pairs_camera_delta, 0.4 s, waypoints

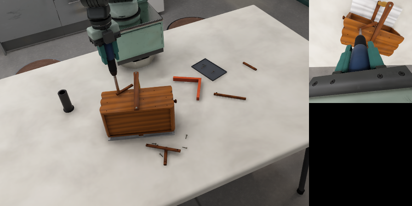R -155 -158 1028, 12 75 65, 85 -42 33, 34. Camera 920, -8 -71 -70

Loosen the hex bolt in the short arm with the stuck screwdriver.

position x=+0 y=-2 z=-2 rotation rx=-0.1 ry=+0.4 rz=-0.5 grip=-34
